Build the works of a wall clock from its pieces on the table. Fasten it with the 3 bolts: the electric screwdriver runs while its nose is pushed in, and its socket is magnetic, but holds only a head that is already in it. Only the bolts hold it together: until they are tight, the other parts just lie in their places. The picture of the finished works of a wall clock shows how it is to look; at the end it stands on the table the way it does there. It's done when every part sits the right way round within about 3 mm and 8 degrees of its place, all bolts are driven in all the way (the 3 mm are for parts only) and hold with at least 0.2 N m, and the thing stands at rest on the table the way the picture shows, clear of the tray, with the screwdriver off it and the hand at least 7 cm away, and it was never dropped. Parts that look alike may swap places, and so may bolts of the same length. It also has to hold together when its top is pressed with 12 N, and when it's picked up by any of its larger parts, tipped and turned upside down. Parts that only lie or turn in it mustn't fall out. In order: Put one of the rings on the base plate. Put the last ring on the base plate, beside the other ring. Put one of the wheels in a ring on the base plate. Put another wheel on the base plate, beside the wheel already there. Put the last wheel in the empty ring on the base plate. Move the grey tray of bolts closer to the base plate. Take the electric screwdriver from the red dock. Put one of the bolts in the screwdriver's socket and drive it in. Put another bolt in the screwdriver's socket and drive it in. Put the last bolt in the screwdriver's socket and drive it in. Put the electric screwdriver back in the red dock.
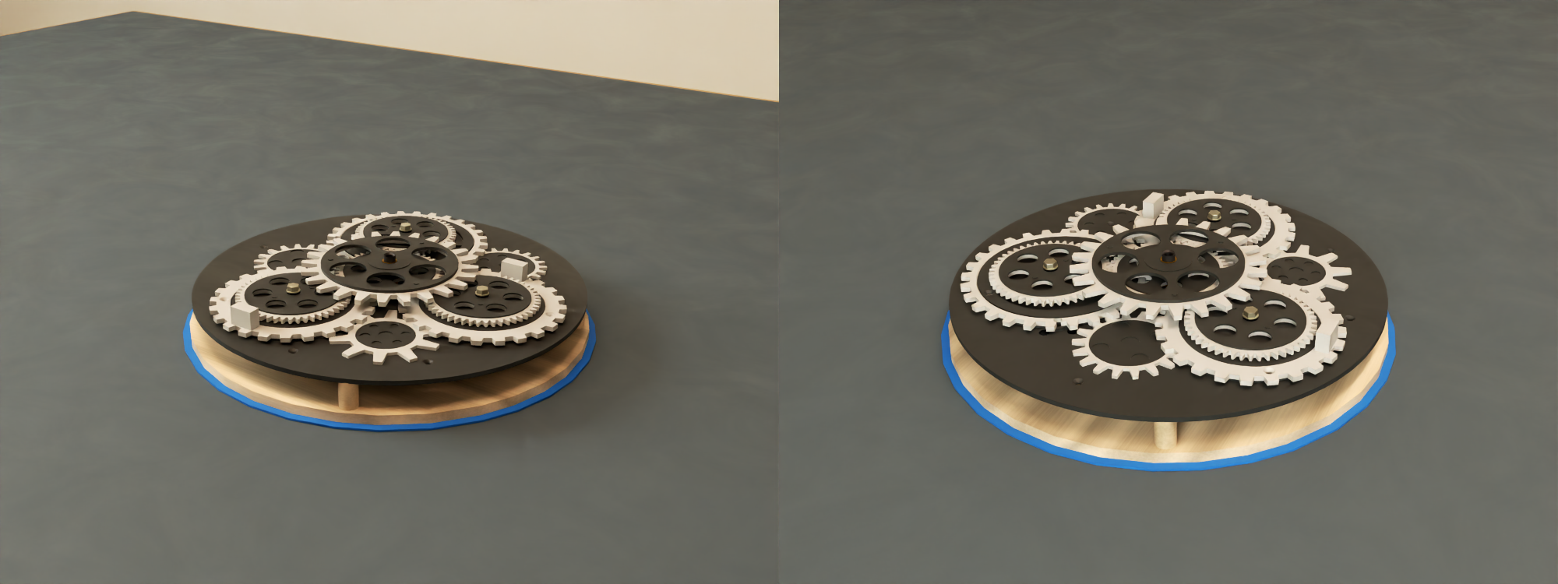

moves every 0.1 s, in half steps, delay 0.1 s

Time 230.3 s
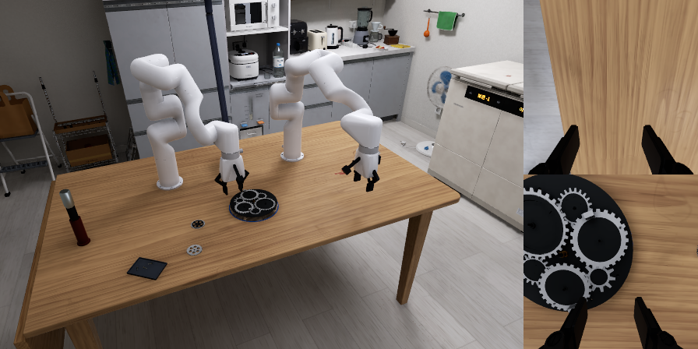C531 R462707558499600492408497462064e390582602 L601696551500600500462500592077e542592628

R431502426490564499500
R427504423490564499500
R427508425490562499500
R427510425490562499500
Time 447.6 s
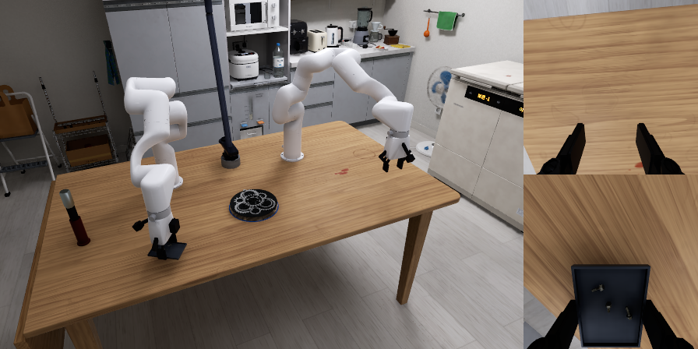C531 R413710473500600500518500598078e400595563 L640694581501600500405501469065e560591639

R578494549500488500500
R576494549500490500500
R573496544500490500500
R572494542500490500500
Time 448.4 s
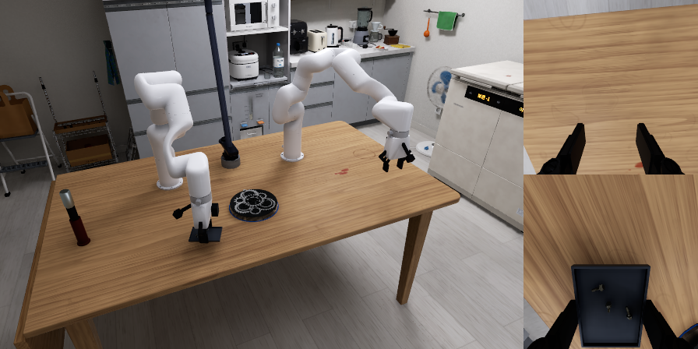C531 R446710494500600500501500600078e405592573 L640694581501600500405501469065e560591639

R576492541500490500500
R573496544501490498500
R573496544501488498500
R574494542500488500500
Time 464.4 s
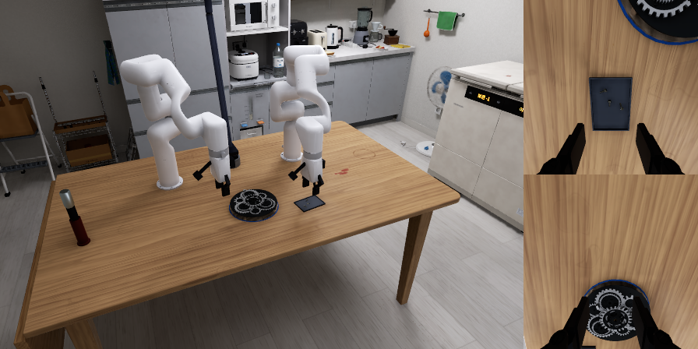C531 R455687532500600500451501587055e384582597 L548704556500600499451501587065e539585644

R394474472
R398472471
R392470470
R396470471e450512532
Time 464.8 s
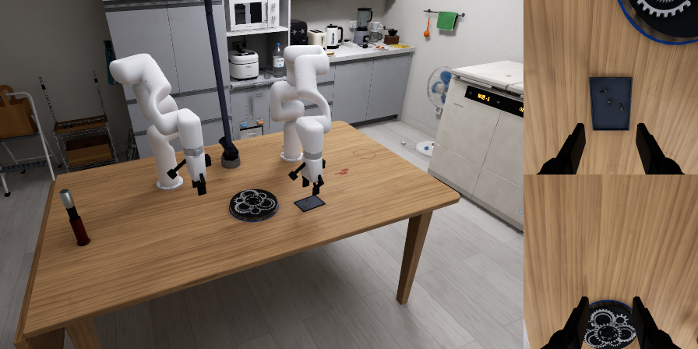C531 R433681526500600500451501587055e371583604 L548704556500600499451501587065e539585644

R399474474
R398472473
R399472475
R399472473
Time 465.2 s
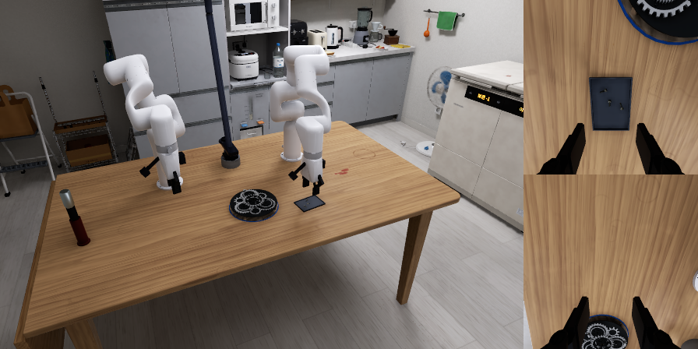C531 R411675521500600500451500587055e362585611 L548704556500600499451501587065e539585644

R396472471e482510520
R398472471
R396472472
R397472473
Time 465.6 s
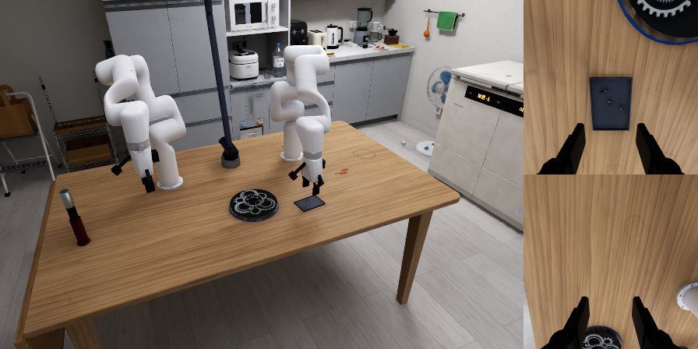C531 R389670515500600500451501587055e358587616 L548704556500600499451501587065e539585644

R394470470e498500499
R396472471
R399474473
R398474473
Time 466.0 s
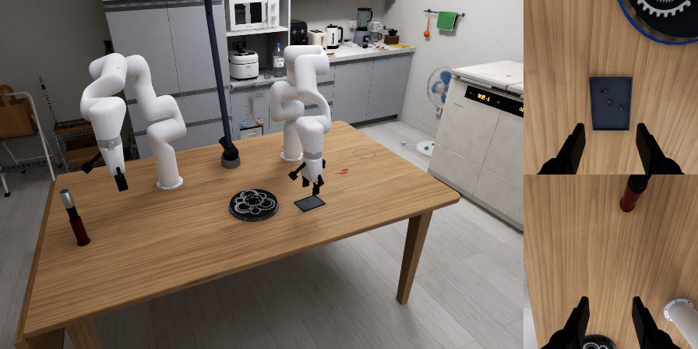C531 R367664509500600500451500587055e358587616 L548704556500600499451501587065e539585644

R394472470e507494473
R396472471
R397474473
R399476474
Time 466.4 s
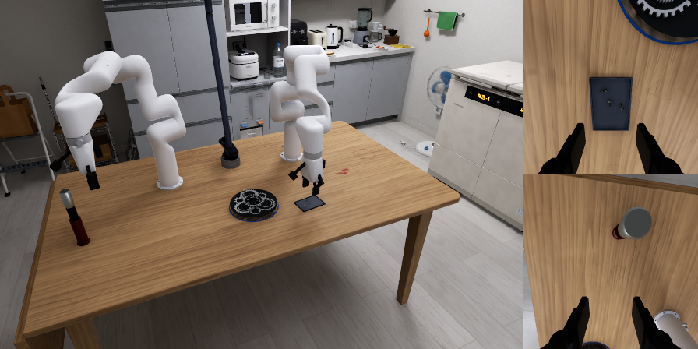C531 R345658504500600500451500587055e360586610 L548704556500600499451501587065e539585644

R409480478
R424484482
R440492486
R457500489
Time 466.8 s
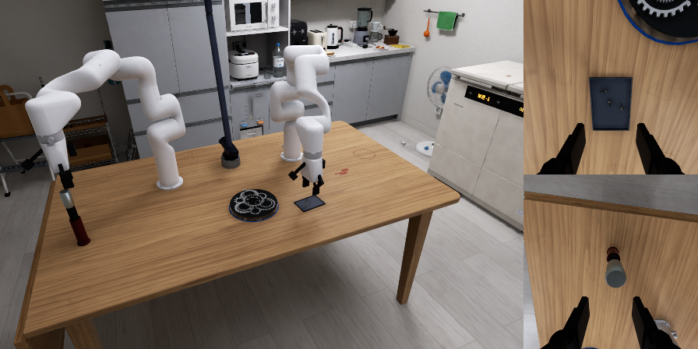C531 R327654499500600500451500587055e367583599 L548704556500600499451501587065e539585644

R477510492
R488514497
R496510499
hold
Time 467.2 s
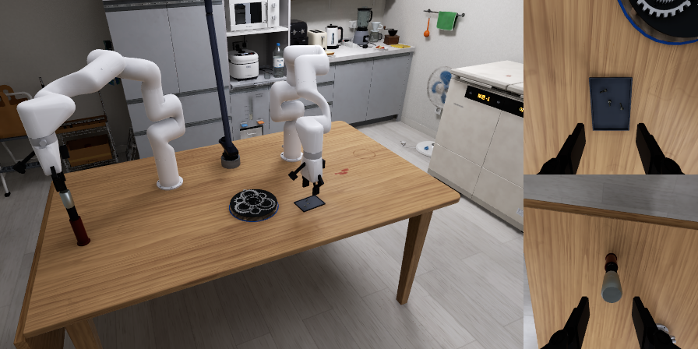C531 R322656498500600500451500587055e375583591 L548704556500600499451501587065e539585644

hold
hold
R500500500
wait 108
R500506500 L502506499501502498460
R502520501 L504522499503504495460
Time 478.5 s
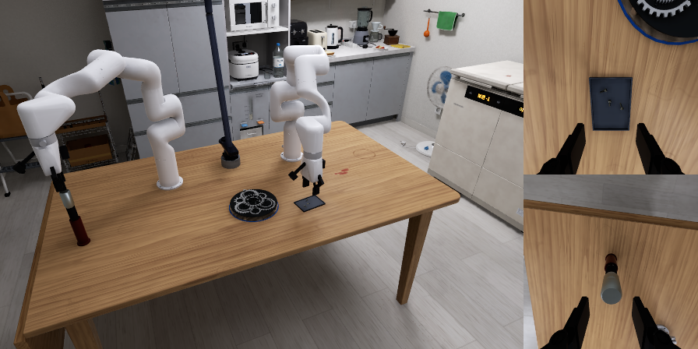C531 R322656498500600499451500587055e375583591 L548704556500600499452501587065e539585644

R503536503501500498500 L504538499504506493460
R503550503 L504548499504506493460
R502556501 L506548500504504493460
R502556501 L504540501501502496464
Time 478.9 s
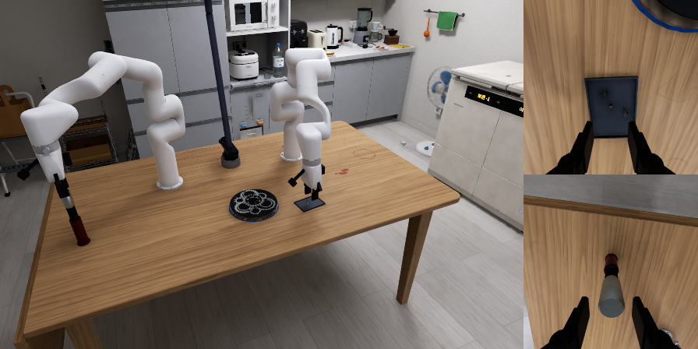C531 R323664499501600500451500587055e377583589 L549712556505600502455500589040e540587639

R502548499 L502524499
R498538501 L502512499
R499526498 L500504500
hold
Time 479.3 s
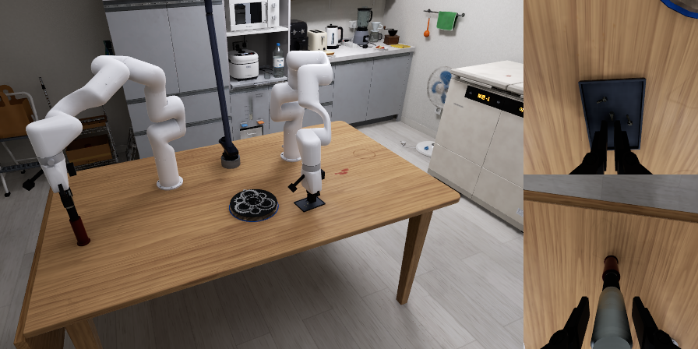C531 R323674498501600500451500587055e382584583 L549717556506600502456501590007e542589634

hold
hold
R502500501500500500467
hold
